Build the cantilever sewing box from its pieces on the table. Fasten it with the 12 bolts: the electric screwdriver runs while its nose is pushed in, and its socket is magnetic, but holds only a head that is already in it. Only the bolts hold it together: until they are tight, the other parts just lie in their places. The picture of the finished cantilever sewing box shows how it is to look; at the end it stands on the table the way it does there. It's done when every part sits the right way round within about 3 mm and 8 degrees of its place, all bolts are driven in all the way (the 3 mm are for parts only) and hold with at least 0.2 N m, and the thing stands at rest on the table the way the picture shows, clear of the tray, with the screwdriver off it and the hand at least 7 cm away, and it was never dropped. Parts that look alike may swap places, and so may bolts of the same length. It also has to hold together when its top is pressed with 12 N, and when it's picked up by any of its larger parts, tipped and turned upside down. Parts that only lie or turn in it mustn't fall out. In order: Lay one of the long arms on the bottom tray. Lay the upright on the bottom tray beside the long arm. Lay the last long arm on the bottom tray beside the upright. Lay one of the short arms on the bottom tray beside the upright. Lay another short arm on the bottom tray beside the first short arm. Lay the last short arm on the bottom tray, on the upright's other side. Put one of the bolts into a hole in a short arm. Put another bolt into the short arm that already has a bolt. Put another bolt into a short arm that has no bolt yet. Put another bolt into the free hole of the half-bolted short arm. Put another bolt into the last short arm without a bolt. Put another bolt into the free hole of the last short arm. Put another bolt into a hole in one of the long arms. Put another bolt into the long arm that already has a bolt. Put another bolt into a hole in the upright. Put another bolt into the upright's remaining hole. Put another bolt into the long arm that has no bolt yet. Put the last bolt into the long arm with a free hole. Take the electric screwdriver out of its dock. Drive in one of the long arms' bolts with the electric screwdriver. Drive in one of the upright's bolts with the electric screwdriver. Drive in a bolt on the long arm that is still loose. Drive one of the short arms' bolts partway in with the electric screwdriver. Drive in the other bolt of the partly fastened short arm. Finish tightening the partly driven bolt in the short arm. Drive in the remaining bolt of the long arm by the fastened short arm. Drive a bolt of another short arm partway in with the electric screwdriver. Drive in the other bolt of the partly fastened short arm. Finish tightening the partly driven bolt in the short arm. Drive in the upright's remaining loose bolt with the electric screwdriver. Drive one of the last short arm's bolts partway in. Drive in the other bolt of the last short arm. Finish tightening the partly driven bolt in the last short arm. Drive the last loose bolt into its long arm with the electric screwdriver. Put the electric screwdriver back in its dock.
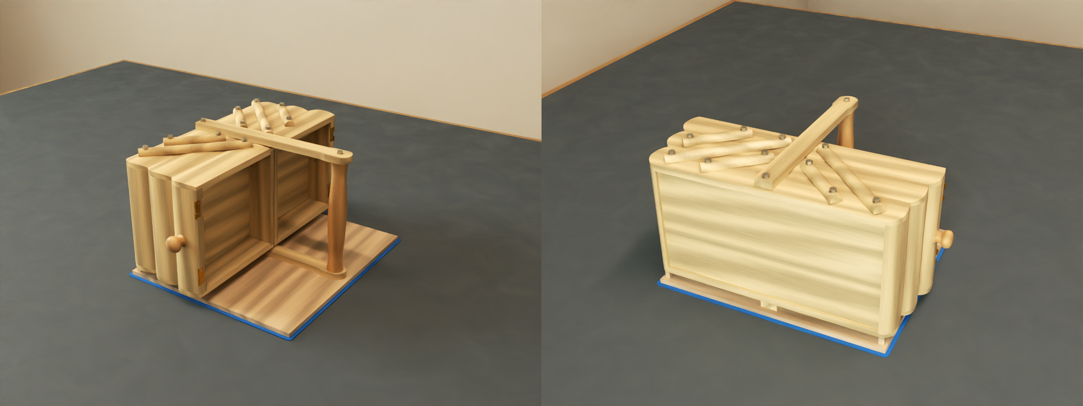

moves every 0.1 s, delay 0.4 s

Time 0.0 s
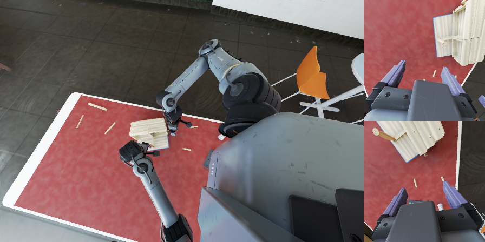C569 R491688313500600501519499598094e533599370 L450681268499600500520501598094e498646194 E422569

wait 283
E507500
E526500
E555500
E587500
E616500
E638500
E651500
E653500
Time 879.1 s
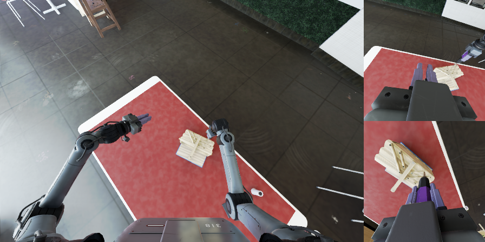C568 R550710303501600500591499541032e558652214 L453658320560552560570500429013e377628212 E500569

hold
hold
hold
R500499499
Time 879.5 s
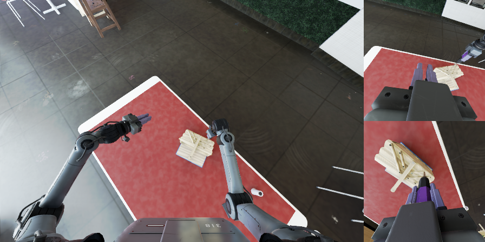C568 R550710303501600500591499541032e558652214 L453658320560552560570500429013e377628212 E500569

R499494499
R494489499
R487483499
R477483499499500500500
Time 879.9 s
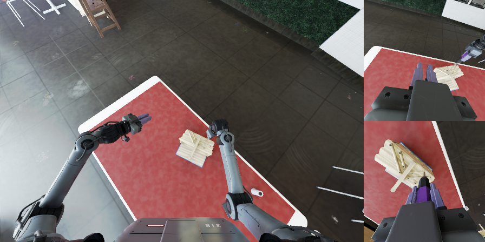C568 R550709303501600500591499541032e558652214 L453658320560552560570500429013e377628212 E500569

R472486497
R476490495
R483493496
R491496498
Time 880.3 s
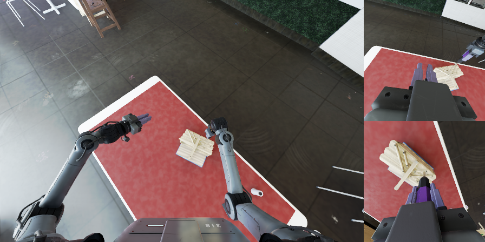C569 R547705300502600499590499543032e560652213 L454659317559552561572500430013e380629207 E500569

hold
hold
hold
hold
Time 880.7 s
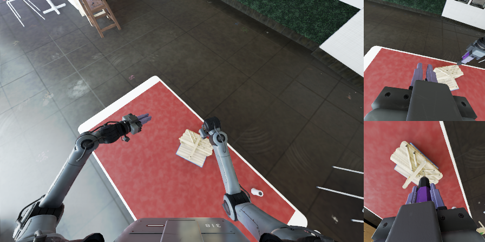C569 R537702299502600499590499543032e559652213 L454659317559552561572500430013e380629207 E500569

hold
hold
hold
hold
R500499500
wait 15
R500500500500502500500
R500501500500506500500
R500502499500511500500
R501504499500516500500
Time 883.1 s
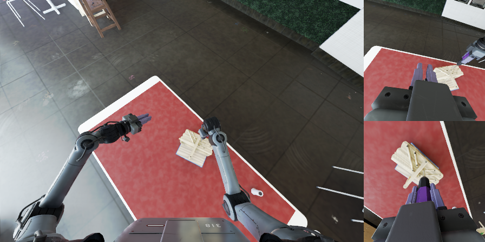C569 R537702298502600499590499543032e558652213 L454659317559552561572500430013e380629207 E500569

R501504498500518500500
R501504497501518500500
R500504497501517501500
R500505498500515501500
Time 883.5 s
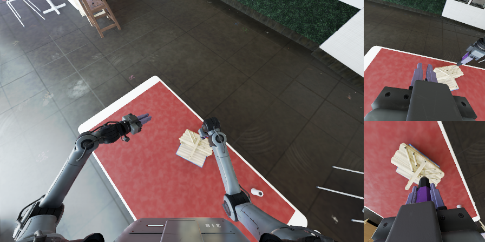C569 R537703298502600499595499532032e559652213 L454659317559552561572500430013e380629207 E500569

R500505500500511500500
R500505500500506500500
R501503500500502500500
hold
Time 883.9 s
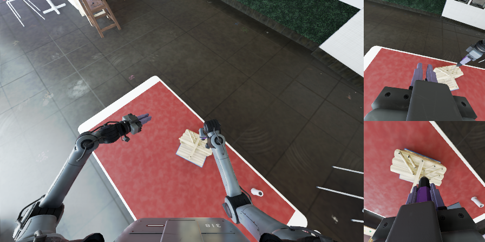C569 R537705297501600499600499505032e560653211 L454659316559552561572500430013e380629207 E500569

hold
hold
hold
hold
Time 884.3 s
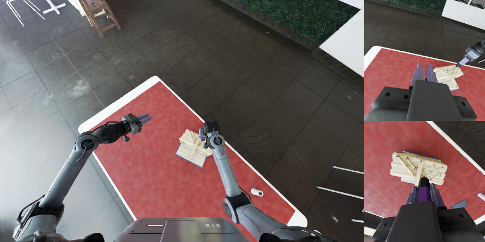C569 R537707297501600499600499497032e560653211 L454659317559552561572500430013e380629207 E500569

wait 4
R500500501
R500501501
R500501501
R500501501
hold
R500500501
R501501501
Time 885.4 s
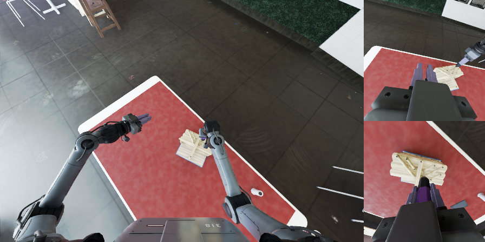C569 R537708297501600499600499497032e560653211 L454659317559552561572500430013e380629207 E500569

hold
R500501500
hold
R500502500
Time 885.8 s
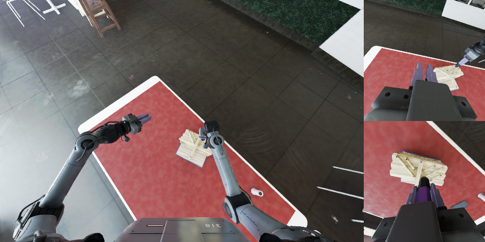C569 R537709298501600499600499497032e560653211 L454659317559552561572500430013e380629207 E500569

hold
R500501500
hold
hold
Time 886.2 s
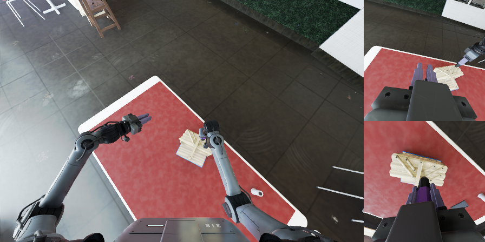C568 R536708300501600499600499496032e557652213 L453658320560552560570500429013e377628212 E500569

hold
hold
hold
hold
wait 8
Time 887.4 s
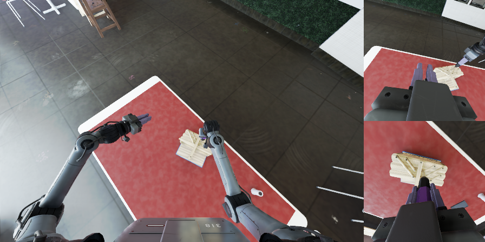C569 R537709298501600499600499497032e560652212 L454659317559552561572500430013e380629207 E500569

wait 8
R500502500
R500503499
R500503499
R500503499
R500504499
hold
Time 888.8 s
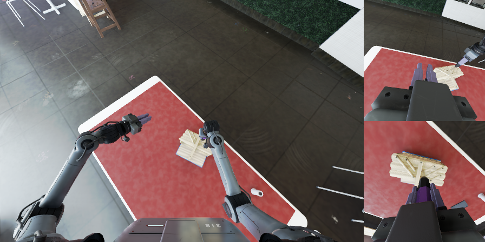C569 R537709298501600499600499497032e560652212 L454659317559552561572500430013e380629207 E500569

R500503498
R500503498
R500504498
hold
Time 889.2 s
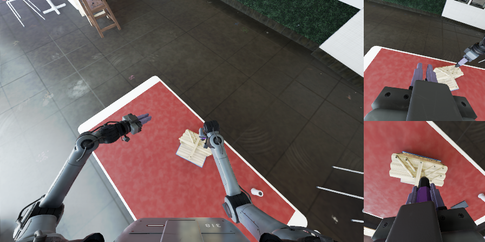C568 R536709300501600499600499496032e557652213 L453658320560552560570500429013e377628212 E500569

R501504498
hold
R500504498
hold
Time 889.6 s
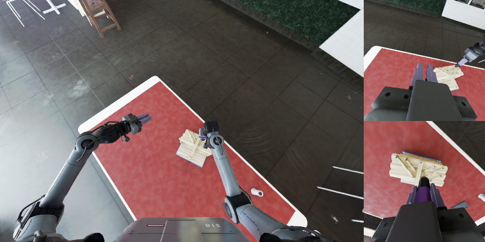C568 R536709300501600499600499496032e557652213 L453658320560552560570500429013e377628212 E500569

hold
R500504498
R500505498
hold
